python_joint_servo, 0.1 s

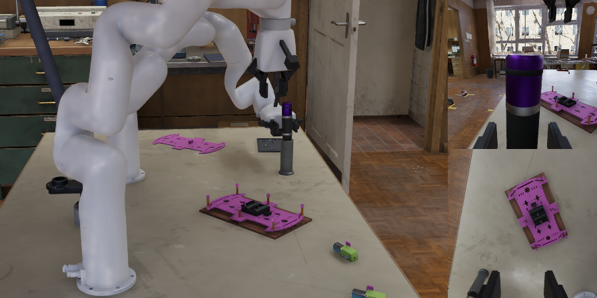R joints 40 13 0 82 1 84 113, 471 28 341, 0 2 -100, -95 -30 0, 45. L joints -14 46 -20 101 79 114 -150, 560 341 146, 11 -99 0, -99 -11 -1, 52. Camera 207 -1636 709, 8 95 -30, 100 -8 0
right.servo_j([0.707, 0.231, 0.003, 1.434, 0.014, 1.467, 1.967])
right.gripper.move(0.045)
left.servo_j([-0.241, 0.798, -0.357, 1.758, 1.380, 1.994, -2.621])
left.gripper.move(0.052)

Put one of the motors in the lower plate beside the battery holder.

right.servo_j([0.707, 0.231, 0.003, 1.434, 0.014, 1.468, 1.968])
left.servo_j([-0.301, 0.838, -0.368, 1.689, 1.349, 2.042, -2.613])
